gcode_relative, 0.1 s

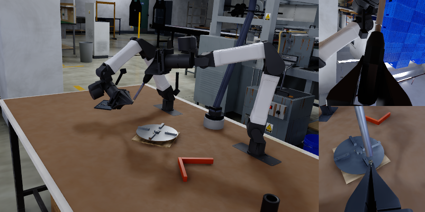R 388 -153 133, -9 91 -41, 97 18 19, 1. L 350 -80 281, 47 -87 -14, 88 47 2, 29. Camera 1032 922 531, -57 -76 -31, -81 58 6

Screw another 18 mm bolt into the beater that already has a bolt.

T1 G91 G1 X-0.3 Y0.3 Z0.2 A0.0 B0.0 C0.0 S0.0
T2 G91 G1 X-0.1 Y-0.2 Z-0.5 A0.0 B0.0 C0.0 S18.0
